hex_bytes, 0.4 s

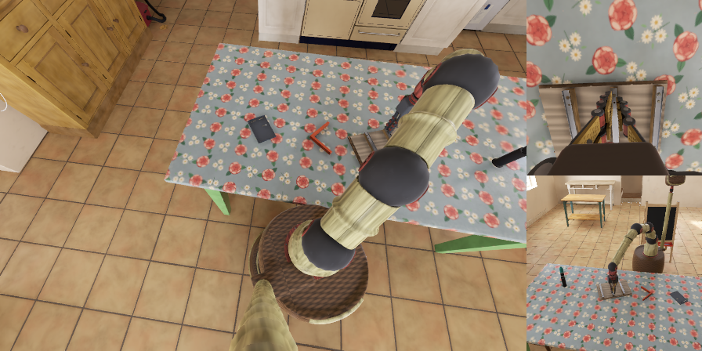R 608 799 599, 0 100 0, 97 -1 22, 8. Base. Camera 1623, 0 91 40, 100 0 0

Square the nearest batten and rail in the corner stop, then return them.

7F17F076A800800800EE8800800800
